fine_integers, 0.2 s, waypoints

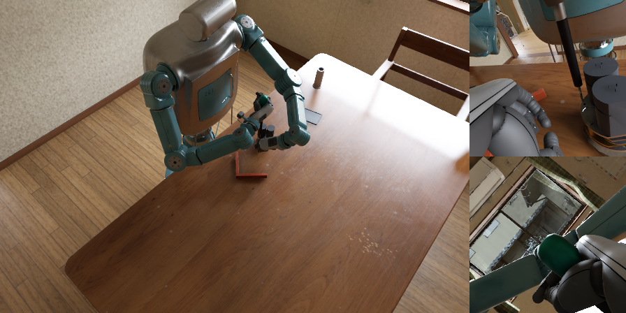R 317 88 1027, -77 63 13, 64 77 5, 0, tips 10 52 118, 20 34 117, 6 41 75. L 422 22 809, -25 24 -94, 70 72 0, 2, tips 17 -35 106, 18 -59 108, 6 -43 74. Base. Camera 972 -814 2031, -40 46 -79, 75 67 1
31744,8800,102685,-4612,-13900,-6005,0,1023,5235,11799,1995,3449,11681,637,4064,7502,42186,2184,80884,-10538,-26020,-1914,173,1749,-3467,10614,1841,-5940,10798,648,-4339,7399,0,0,0

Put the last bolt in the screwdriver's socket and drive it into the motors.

31744,8801,103306,-4589,-13939,-6035,0,2028,7212,10713,2197,2532,11075,663,4036,7054,42168,2188,80932,-10497,-26069,-1825,194,1701,-3400,10648,1778,-5979,10764,642,-4369,7327,-32,77,-2
